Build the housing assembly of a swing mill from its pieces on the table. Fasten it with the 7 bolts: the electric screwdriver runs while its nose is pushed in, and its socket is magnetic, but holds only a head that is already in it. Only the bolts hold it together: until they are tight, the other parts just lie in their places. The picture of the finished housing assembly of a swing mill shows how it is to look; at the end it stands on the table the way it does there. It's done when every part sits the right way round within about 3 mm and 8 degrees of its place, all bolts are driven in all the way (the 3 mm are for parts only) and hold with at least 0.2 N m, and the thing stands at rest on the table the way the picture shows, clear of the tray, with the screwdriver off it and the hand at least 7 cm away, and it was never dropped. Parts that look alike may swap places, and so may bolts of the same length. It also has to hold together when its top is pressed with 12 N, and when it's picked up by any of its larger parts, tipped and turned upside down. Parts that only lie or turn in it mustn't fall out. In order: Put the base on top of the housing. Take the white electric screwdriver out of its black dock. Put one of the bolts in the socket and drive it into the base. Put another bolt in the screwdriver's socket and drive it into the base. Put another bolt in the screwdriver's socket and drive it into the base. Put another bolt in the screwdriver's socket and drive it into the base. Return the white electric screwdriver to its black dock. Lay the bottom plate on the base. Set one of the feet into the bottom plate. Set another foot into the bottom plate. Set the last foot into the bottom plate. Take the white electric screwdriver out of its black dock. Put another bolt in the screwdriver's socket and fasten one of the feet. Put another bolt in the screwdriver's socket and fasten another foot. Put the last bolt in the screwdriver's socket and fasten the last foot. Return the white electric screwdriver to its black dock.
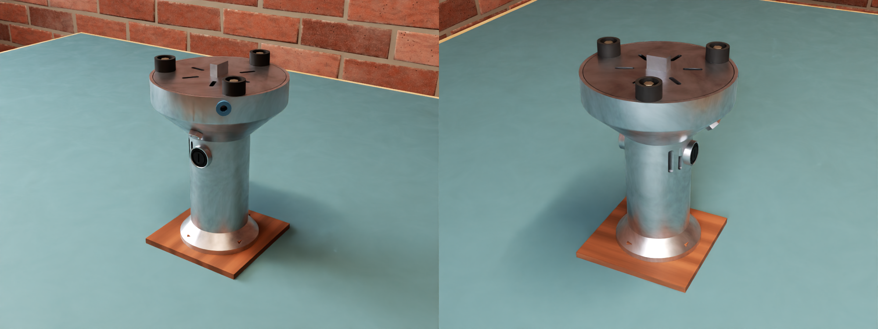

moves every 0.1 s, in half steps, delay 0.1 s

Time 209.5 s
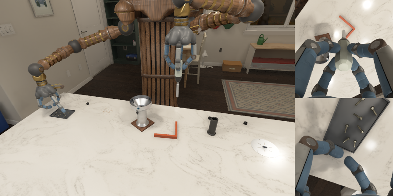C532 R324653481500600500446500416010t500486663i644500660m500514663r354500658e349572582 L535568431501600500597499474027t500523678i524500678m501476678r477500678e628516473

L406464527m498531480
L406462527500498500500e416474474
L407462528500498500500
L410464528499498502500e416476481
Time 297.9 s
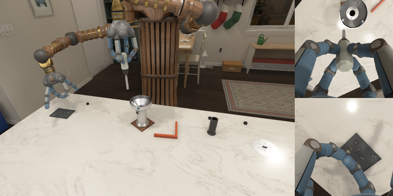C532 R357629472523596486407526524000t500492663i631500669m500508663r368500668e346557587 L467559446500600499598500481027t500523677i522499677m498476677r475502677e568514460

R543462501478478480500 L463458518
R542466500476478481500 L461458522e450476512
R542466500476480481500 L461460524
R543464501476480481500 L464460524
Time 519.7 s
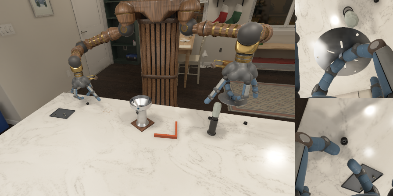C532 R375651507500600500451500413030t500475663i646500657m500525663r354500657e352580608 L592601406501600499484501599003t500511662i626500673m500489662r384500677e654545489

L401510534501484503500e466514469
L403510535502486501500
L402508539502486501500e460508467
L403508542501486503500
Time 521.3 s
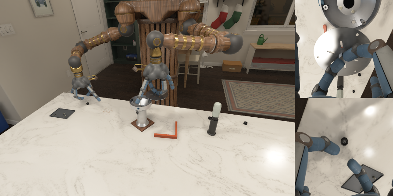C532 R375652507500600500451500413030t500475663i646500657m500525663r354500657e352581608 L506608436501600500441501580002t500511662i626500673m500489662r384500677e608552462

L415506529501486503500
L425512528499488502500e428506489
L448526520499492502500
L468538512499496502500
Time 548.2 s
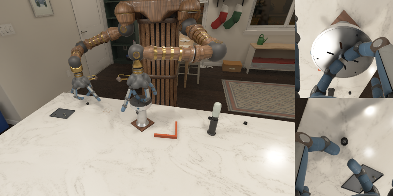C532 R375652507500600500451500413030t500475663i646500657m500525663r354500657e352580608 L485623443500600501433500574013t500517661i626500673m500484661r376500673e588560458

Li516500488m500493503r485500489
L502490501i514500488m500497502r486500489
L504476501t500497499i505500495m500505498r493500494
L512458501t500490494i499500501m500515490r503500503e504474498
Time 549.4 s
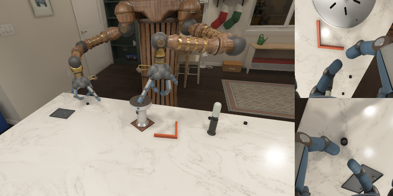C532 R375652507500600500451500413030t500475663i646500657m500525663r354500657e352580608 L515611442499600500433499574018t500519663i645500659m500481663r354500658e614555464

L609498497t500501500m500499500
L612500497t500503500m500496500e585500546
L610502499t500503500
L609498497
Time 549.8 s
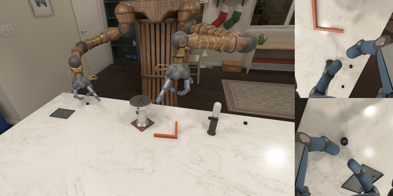C532 R375652507500600500451500413030t500475663i646500657m500525663r354500657e352581608 L539612441500600500433500574022t500521663i645500659m500479663r354500657e634555474

L607494493e570498553
L605496492
L603498491
L600496489e553496554
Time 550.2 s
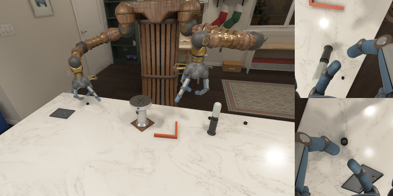C532 R375652507500600500451500413030t500475663i646500657m500525663r354500657e352581608 L559611439499600500433499574026t500522663i645500659m500477663r354500657e651556487

L600492489
L602492493
L604498497e545498558
L603498498
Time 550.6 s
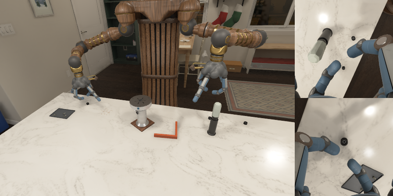C532 R375652507500600500451500413030t500475663i646500657m500525663r354500657e352581608 L584610437499600501433499574026t500522663i645500659m500477663r354500657e663556500

L602498497t500501500
L603498496t500502500m500498500e532496552
L604494494499498497500
L605494495
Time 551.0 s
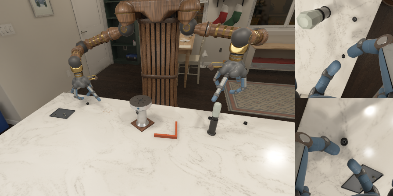C532 R375652507500600500451500413030t500475663i646500657m500525663r354500657e352580608 L606610436500600501433499574028t500524663i645500659m500476663r354500657e672555513

L606498498e525494549
L603506498
L599514498
L588536495e512516532
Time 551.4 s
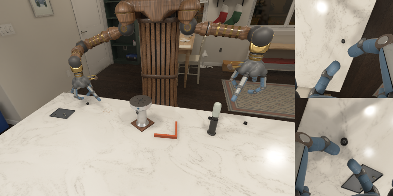C532 R375652507500600500451500413030t500475663i646500657m500525663r354500657e352580608 L629610435500600501432499574030t500524663i645500659m500475663r354500657e677555524

L576558496
L553578500
L530590502e500544514
L515598503
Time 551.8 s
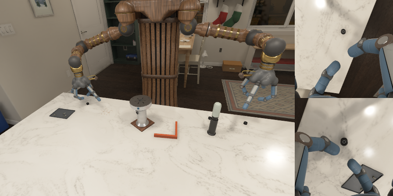C532 R375652506500600500451500413030t500475663i646500657m500525663r354500657e352580608 L644624434500600501432499574030t500524663i645500659m500475663r354500657e679561531

L506598502e493550507
L502590501
L499578502
L496556499e491528499
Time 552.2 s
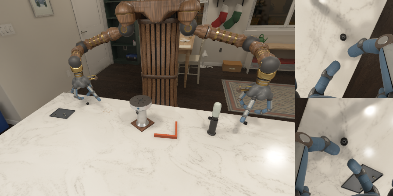C532 R375652506500600500451500413030t500475663i646500657m500525663r354500657e352581608 L645645434500600501432499573030t500524663i645500659m500475663r354500657e678571533

L496536499
L498516499
hold
hold
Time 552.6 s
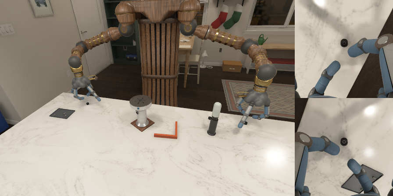C532 R375652506500600500451500413030t500475663i646500657m500525663r354500657e352581608 L645652434500600501432500573030t500524663i645500659m500475663r354500657e676576532

hold
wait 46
R501510503
R502522501
R502536501
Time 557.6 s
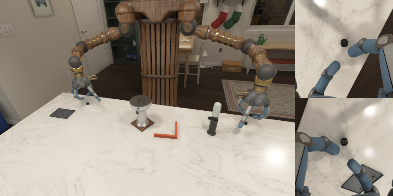C532 R375652507500600500451500413030t500475663i646500657m500525663r354500657e352581608 L645652434501600501432500573030t500524663i645500659m500475663r354500657e676576532

R499544502
R499544502
R503538499
R503528499
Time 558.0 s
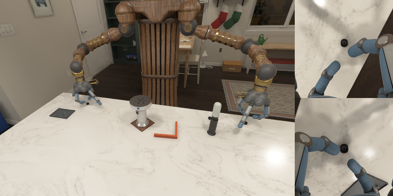C532 R375660507500600500451500413030t500475663i646500657m500525663r354500657e354586608 L645652434501600501432500573030t500524663i645500659m500475663r354500657e676576532

R502522501
R502518501
R502514501e501502496
R500508500
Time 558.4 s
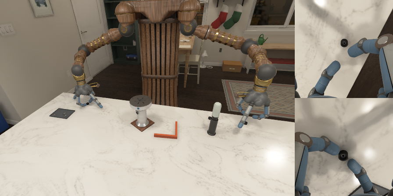C532 R375667506500600500451500413030t500475663i646500657m500525663r354500657e355589608 L645652434501600501432500573030t500524663i645500659m500475663r354500657e676576532

hold
hold
Rt500502501m500499501
Rt500505500m500496500
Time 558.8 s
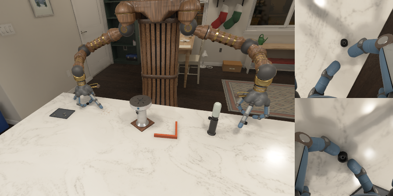C532 R376668506500600500451500413029t500476662i646500657m500524662r354500657e355589607 L645652434501600501432500573030t500524663i645500659m500475663r354500657e676576532

hold
Rt500505500m500495500
Rt500504501m500496501
Rm500496501
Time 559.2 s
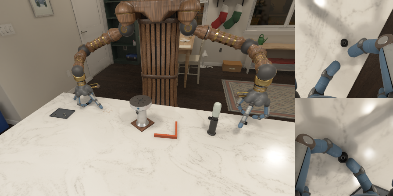C532 R376668506500600500451500413019t500482662i646500657m500520662r354500657e355589607 L645652434501600501432500573030t500524663i645500659m500475663r354500657e676576532

Rt500499500i499500501m500499500r501500501
Rt500500499i495500505m500498498r506500505
Rt500503498i493500506m500496497r507500506
Rt500503499i493500506m500497498r508500506
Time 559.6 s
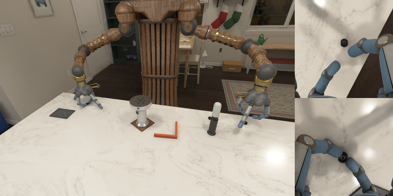C532 R375668506500600500451500413017t500482662i644500660m500518662r357500660e355589607 L645652434501600501432500573030t500524663i645500659m500475663r354500657e676576532

Ri495500504m500497499r508500506
Ri495500504r507500505
Ri496500503
Rr506500504
Rr506500504
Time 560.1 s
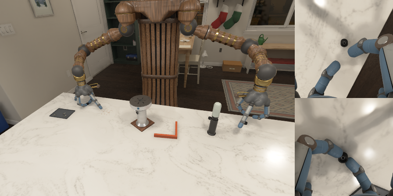C532 R375668506500600500451500413016t500483662i639500663m500518662r363500665e355589607 L645652434501600501432500573030t500524663i645500659m500475663r354500657e676576532

Ri496500503
Ri495500503
hold
Ri494500504r505500504
Ri493500505
Ri494500504
Ri494500505
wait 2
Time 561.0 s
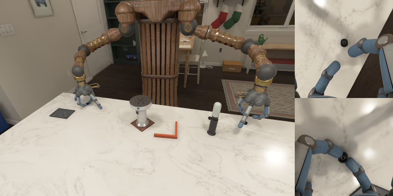C532 R376668506500600500451500413016t500483662i638500664m500518663r363500665e355588607 L645652434501600501432500573030t500524663i645500659m500475663r354500657e676576532

Ri496500503
Ri497500502
hold
hold
Ri495500503
hold
Ri494500504
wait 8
R499492504
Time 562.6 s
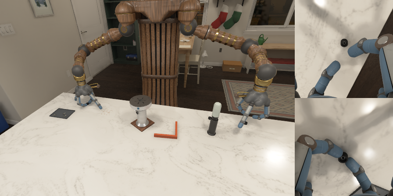C532 R376668506500600500451500413016t500483662i638500664m500518663r363500665e355588607 L645652434501600501432500573030t500524663i645500659m500475663r354500657e676576532

R499476504
R498452503i496500503
R497428501
R509412494e483458483
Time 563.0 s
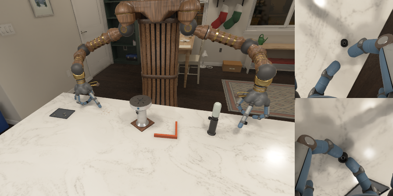C532 R375662506500600500451500413016t500483662i632500668m500518663r368500668e354586608 L645652434501600501432500573030t500524663i645500659m500475663r354500657e676576532

R522406486
R546416476
R567430466
R578444457e489482414
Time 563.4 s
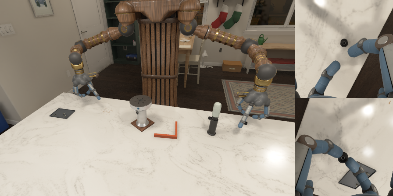C532 R380643503500600500451500413016t500483662i632500669m500518663r368500668e351578603 L645652434501600501432500573030t500524663i645500659m500475663r354500657e676576532

R580454451
R583462450e499484402
R585464452e496454400
R585462454e499444400
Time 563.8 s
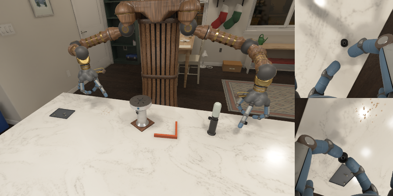C532 R395634494499600500451500413016t500483662i632500669m500518663r368500668e349575584 L645652433501600501432500573030t500524663i645500659m500475663r354500657e676576532

R587462458
R587462458e519482402
R585462454
R583458453
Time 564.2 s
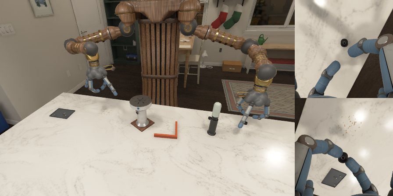C532 R417625482499600500451500413016t500483662i632500669m500518663r368500668e351566562 L645652434501600501432500573030t500524663i645500659m500475663r354500657e676576533

R583458453m500496498e537474401
R585460454e535438403
R587460455e540432406
R585458454
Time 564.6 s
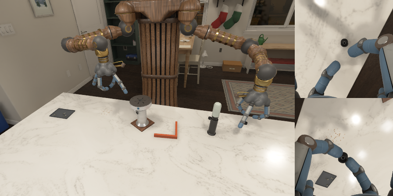C532 R436616472499600501451500413016t500483662i632500669m500518663r368500668e358557540 L645652433501600501432500573030t500524663i645500659m500475663r354500657e676576533

R581456446e558470413
R578460447
R577460449 L499498502
R577470456e563480430
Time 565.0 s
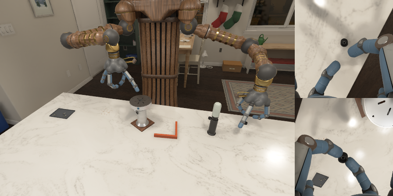C532 R454606460499600501451500413016t500483663i632500669m500518663r368500668e371549520 L645652433501600501432500573030t500524663i645500659m500475663r354500657e676575533

R573484461
R559506468
R541528475
R522544489
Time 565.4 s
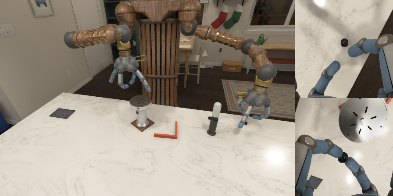C532 R470603451499600501451500413016t500483663i632500669m500518663r368500668e384546507 L645652433501600500432500573030t500524663i645500659m500475663r354500657e677576533

R507550500e508524496
R501548503
R499546504
R498540503
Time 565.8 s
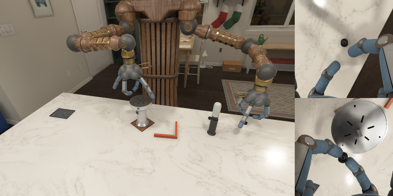C532 R474614449500600501451500413016t500483663i632500669m500518663r368500668e386551505 L645652434501600501432500573030t500524663i645500659m500475663r354500657e676575533

R498530503
R499516502
hold
hold
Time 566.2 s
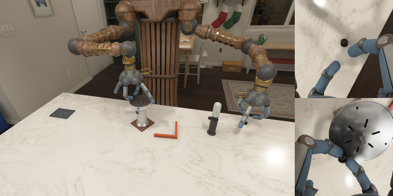C532 R474621449500600500451500413016t500483663i632500669m500518663r368500668e386556505 L645652434500600501432500573030t500524663i645500659m500475663r354500657e676575533

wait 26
R499500502
R501504503
R501506503
R501506503
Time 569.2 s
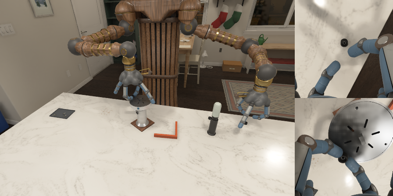C532 R474621449500600500451500413016t500483663i632500669m500518663r368500668e386556505 L645652434500600501432500573030t500524663i645500659m500475663r354500657e676575533

R499506504
R499504504
R498502503
hold
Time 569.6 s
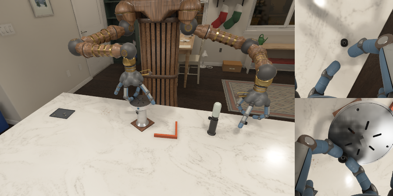C532 R474623449500600500451500413016t500483663i632500669m500518663r368500668e386557506 L645652434500600501432500573030t500524663i645500659m500475663r354500657e676575533

R498500503
hold
hold
hold
